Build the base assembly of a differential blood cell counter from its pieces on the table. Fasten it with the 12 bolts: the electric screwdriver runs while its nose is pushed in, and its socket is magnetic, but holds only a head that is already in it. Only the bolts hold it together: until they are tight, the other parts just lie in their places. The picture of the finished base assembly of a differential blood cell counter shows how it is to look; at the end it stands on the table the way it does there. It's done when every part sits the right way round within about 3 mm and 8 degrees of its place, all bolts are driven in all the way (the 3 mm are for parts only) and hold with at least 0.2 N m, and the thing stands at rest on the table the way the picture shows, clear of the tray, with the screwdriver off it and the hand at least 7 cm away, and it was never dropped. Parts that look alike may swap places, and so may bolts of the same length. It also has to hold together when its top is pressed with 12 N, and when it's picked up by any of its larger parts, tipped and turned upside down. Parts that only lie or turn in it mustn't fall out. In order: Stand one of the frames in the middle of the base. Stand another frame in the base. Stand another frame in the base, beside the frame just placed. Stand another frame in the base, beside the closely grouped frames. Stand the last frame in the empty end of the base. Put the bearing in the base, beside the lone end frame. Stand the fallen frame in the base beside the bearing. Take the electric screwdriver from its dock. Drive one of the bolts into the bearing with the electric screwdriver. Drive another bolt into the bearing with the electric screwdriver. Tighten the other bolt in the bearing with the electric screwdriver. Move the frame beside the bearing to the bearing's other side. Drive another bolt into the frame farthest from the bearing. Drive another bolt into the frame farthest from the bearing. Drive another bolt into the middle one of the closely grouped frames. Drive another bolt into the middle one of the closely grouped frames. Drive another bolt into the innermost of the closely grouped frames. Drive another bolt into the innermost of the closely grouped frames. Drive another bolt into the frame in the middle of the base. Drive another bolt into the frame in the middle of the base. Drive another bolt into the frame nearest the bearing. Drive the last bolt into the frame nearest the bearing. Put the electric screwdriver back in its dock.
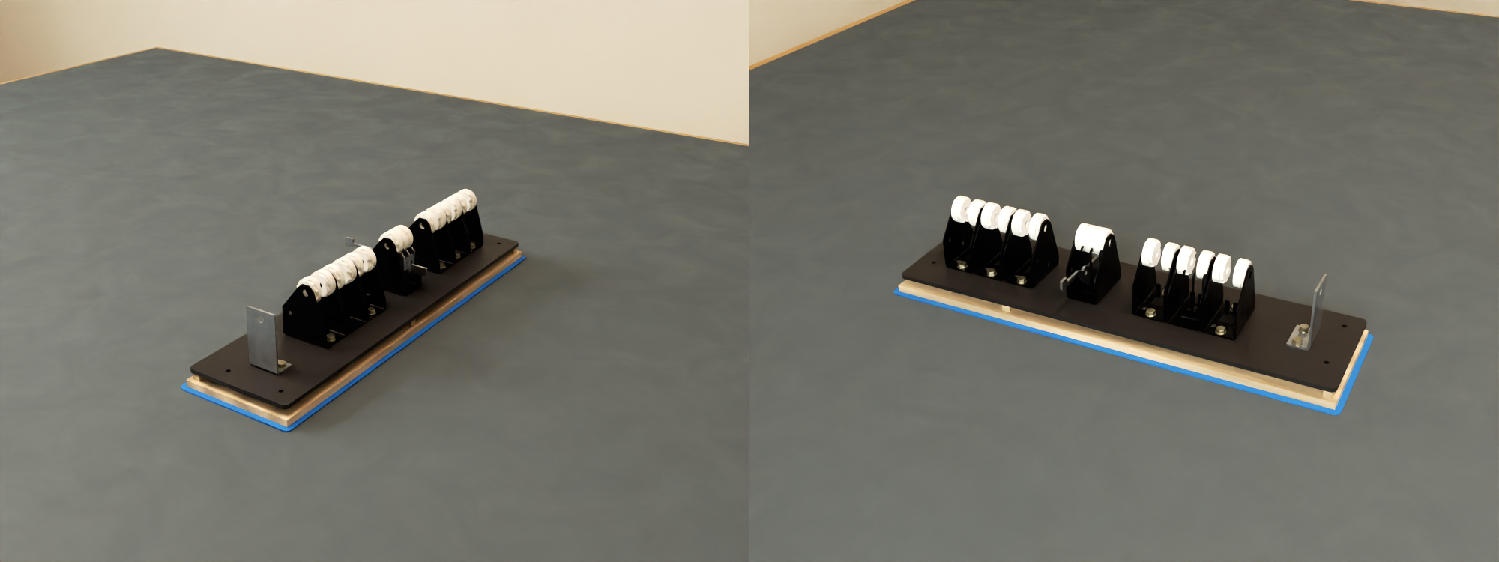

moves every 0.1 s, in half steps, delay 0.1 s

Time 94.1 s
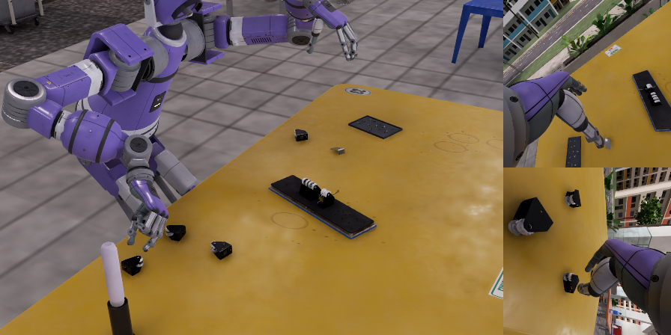C528 R430711555461571441583500444017t515524625i515570625m506543574r490541566e361643605 L548638669500600500416500554096t515512623i521394624m504394625r487393622e534640737

R498534499
R497526497
R496518495
R496514493
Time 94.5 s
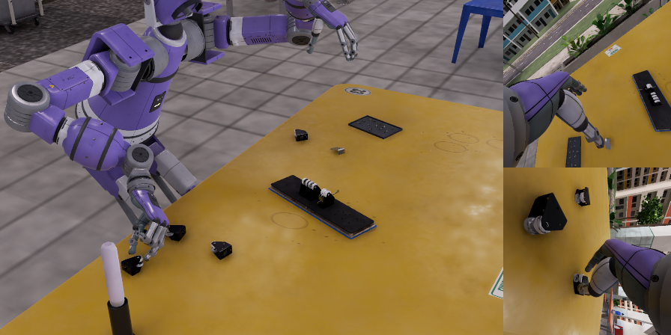C528 R430716554461571441583500444017t515524625i515570625m506543574r490541566e363644604 L548638669500600500416500554096t515512623i521394624m504394625r487393622e534640737

R496512495
R497508497
hold
hold
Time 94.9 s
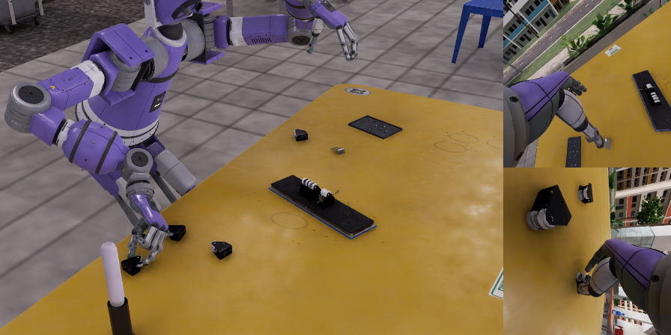C528 R429718553461571441583500444017t515524625i515570625m506543574r490541566e363645604 L548638669500600500416500554096t515512623i521394624m504394625r487393622e534640737

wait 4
Rt500503500i500498500
Rt500506500i500495500
hold
Rt500505500i500495500
Rt499505500i500495500
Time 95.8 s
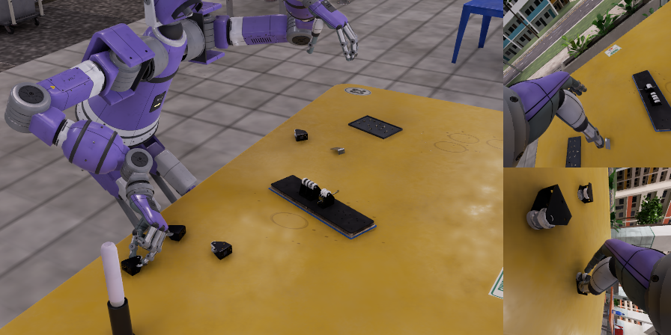C528 R429718553461571441583500444009t516530625i515565625m506543574r490541566e363645604 L548638669500600500416500554096t515512623i521394624m504394625r487393622e534640737

Rt499505500i500495500
Rt499503500i500495500
Rt501504499i501496499
Rt501508497i501492497m500500497r500500497
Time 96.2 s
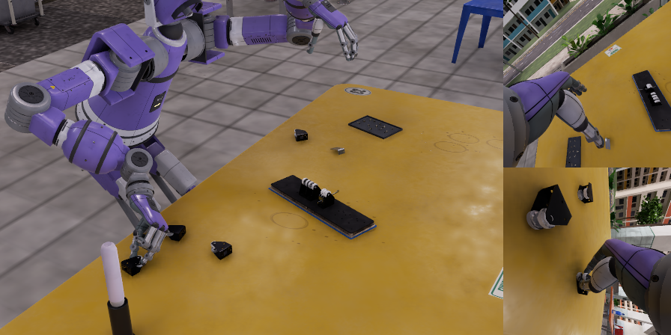C528 R429717553461571441583500444005t515532625i516562626m506543574r490541566e363645604 L548638669500600500416500554096t515512623i521394624m504394625r487393622e534640737

Rt501509497i501492497
Rt501511497i501490497m500500497r500500497
Rm500500497r500500497
Rm500500497
Rm500500497r500500497
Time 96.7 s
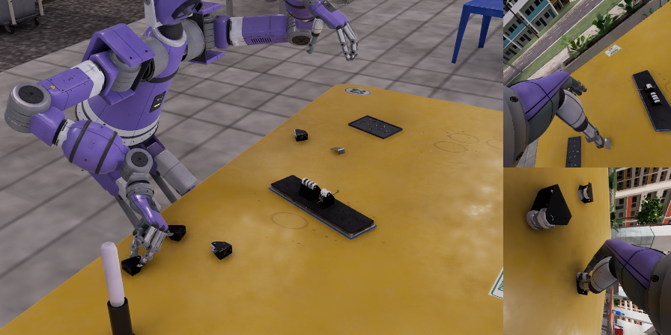C528 R429718553461571441583500444004t515533625i515562625m506543569r490541561e363645604 L548638669500600500416500554096t515512623i521394624m504394625r487393622e534640737

Rm500500497r500500497
Rm500500497
Rm500500497r500501497
Rm500500497
hold
Rm500501498r500501499
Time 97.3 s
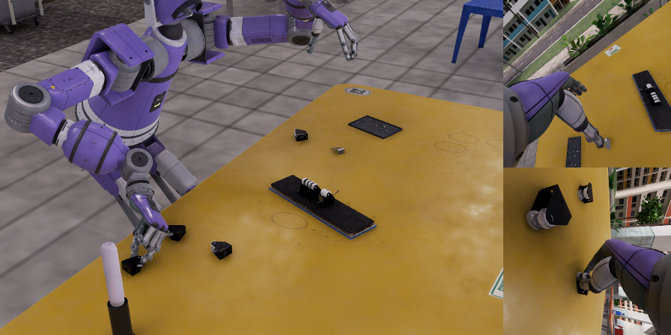C528 R429718553461571441583500444005t515533625i515562625m506544563r490542556e363645604 L548638669500600500416500554096t515512623i521394624m504394625r487393622e534640737

hold
Rm500501499r500501499
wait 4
R500488500
R502470501
R519454509511496495500
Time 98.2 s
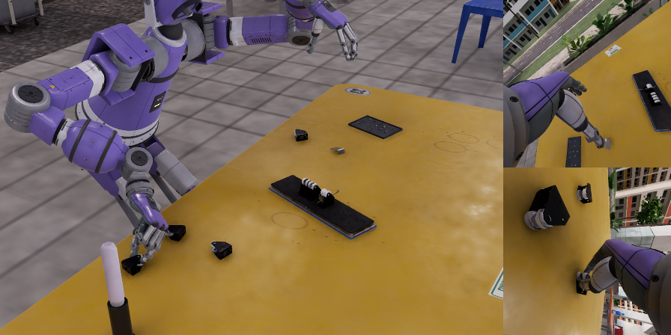C528 R429714554461571442583500444005t515533625i515562625m506545563r490543555e362644605 L548638669500600500416500554096t515512623i521394624m504394625r487393622e534640737

R543444521526490489500
R566444529539484483500
R577450532547482481500
R586460534550482480500
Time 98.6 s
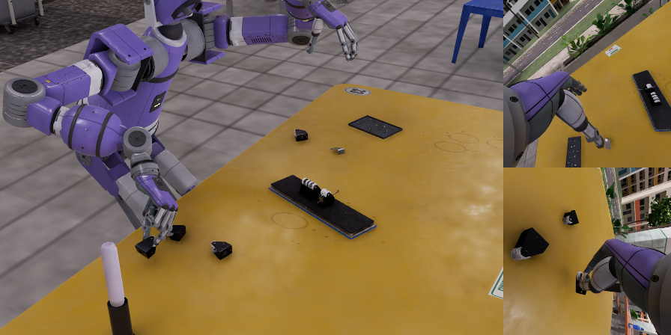C528 R444704560476589461589504454005t515533625i515562625m506545563r490543555e362642605 L548638669500600500416500554096t515512623i521394624m504394625r487393622e534640737

R591472537554480477500
R592482539556480476500
R592486539556480476500
R592488541554480477500
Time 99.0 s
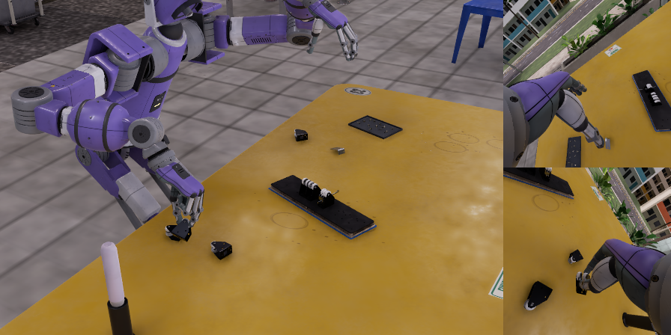C528 R463700569494600495595504469005t515533625i515562625m506545563r490543555e370647600 L548638669500600500416500554096t515512623i521394624m504394625r487393622e534640737

R592492541554480477500
R594498540556480476500
R592504541556480476500e581534478
R592512541554480477500
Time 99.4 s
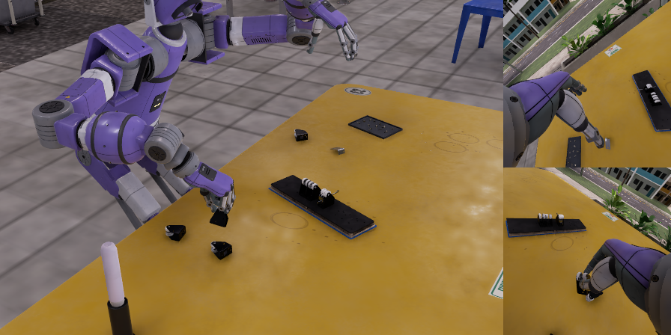C528 R480700578507595529598499482005t515533625i515562625m506545563r490543555e385654595 L548638669500600500416500554096t515512623i521394624m504394625r487393622e534640737

R591518537552480477500
R589532538552482479500
R584538533549484480500
R563540526535488484500
